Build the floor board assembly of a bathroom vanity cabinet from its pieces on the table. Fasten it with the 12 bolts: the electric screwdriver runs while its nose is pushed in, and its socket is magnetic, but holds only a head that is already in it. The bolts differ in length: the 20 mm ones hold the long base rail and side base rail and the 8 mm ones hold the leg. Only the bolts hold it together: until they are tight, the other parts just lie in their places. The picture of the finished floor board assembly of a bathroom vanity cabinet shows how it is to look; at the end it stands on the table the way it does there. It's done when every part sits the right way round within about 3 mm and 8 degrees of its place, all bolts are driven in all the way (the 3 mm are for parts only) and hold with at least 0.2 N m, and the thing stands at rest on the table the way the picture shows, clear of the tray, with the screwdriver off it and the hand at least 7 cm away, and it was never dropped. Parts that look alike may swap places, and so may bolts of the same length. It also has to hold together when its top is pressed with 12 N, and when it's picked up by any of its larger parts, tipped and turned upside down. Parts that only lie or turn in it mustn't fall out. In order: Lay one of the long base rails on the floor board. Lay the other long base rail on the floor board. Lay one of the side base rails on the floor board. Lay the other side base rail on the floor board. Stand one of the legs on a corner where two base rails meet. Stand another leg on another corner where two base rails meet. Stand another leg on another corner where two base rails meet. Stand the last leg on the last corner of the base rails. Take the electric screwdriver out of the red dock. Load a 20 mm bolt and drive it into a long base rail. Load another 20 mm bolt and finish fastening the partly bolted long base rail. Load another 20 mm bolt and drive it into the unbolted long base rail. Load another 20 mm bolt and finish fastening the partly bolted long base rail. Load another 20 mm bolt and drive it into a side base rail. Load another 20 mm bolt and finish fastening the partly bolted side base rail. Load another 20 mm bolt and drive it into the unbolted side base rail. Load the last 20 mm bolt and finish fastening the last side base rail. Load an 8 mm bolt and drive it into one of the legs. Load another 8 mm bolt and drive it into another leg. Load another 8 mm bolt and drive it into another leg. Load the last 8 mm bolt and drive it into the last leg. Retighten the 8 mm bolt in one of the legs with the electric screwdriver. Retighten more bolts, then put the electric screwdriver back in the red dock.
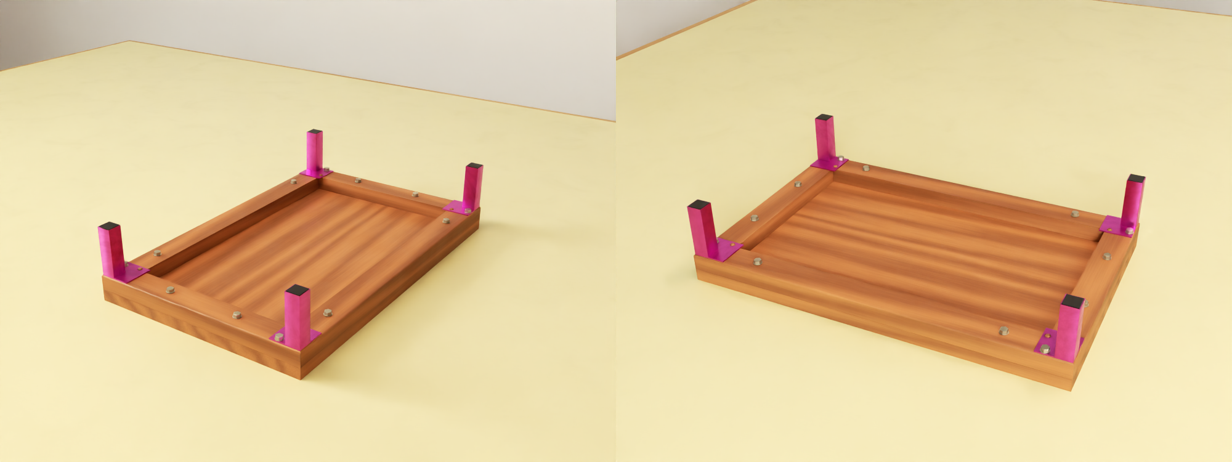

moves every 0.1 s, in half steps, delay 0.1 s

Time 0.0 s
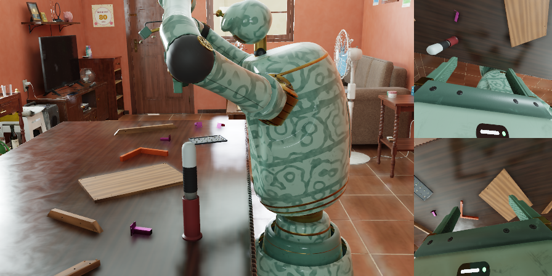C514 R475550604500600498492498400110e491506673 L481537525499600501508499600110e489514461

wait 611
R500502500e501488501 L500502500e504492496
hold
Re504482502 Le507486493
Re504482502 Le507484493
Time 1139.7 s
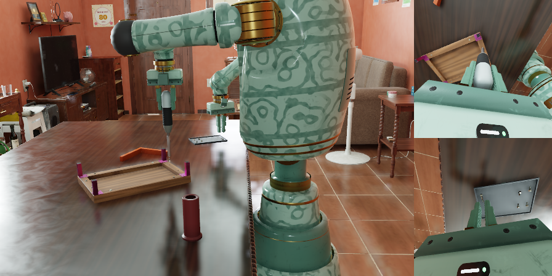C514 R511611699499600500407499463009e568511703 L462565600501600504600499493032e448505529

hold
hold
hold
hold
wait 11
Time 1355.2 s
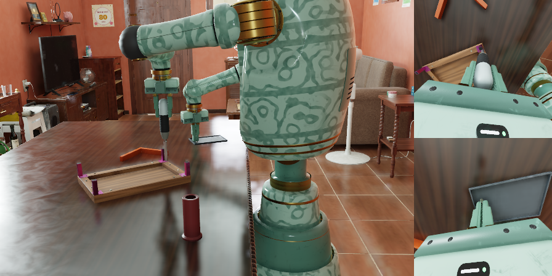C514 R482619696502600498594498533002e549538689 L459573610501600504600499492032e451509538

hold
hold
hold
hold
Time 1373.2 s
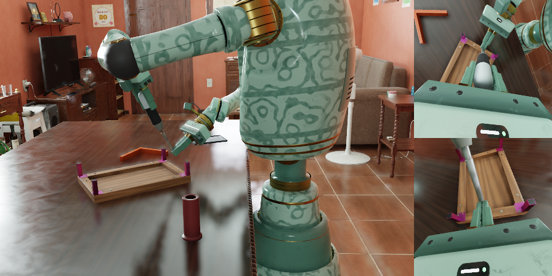C514 R467601590430558459450500586001e547556672 L450560581538589523568490427032e450516499

L501498499514534509500
L501498499514534509500
L501498501511530506500
L501498501506516503500
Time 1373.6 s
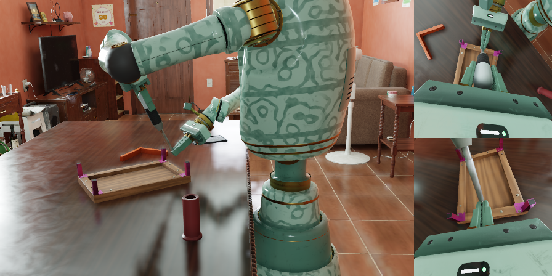C514 R467601590430558459450500586001e547556672 L450561581538590522548502412032e450518499

hold
hold
hold
hold
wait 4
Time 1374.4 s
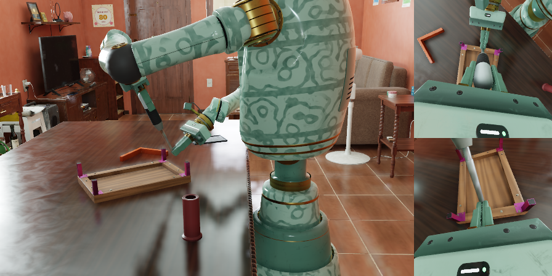C514 R467601590430558459450500586001e547556672 L450561581539590522544503410032e450519500

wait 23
R500500500500500500515
R500500500500500500513
hold
hold
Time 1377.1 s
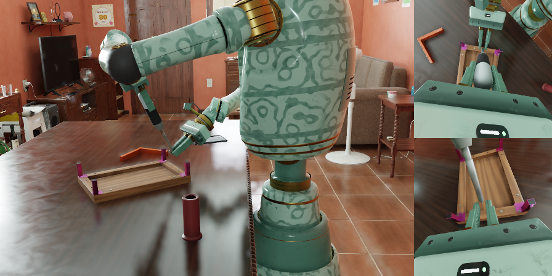C514 R466601590430558459450500586014e547556672 L450561581539590522544503410032e450519500

hold
R504496502
R507494505
R512490510499502499500
R517488522497506497500 L499498499500498500500
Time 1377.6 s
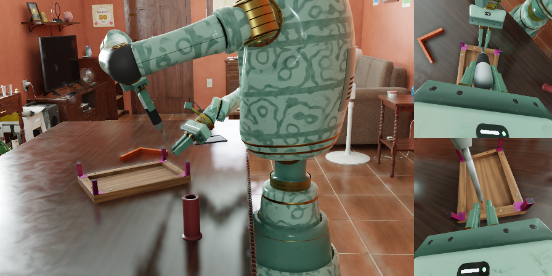C514 R467600591430558459450500586014e547556672 L450561581539590522544503410032e450519500

R518490540498514491500e533496518 L492498500499494501500
R519494559494524484503 L482496501496490501500
R516502577493536477500 L470496500494484503500
R513508591491544473495 L457496501493478504500
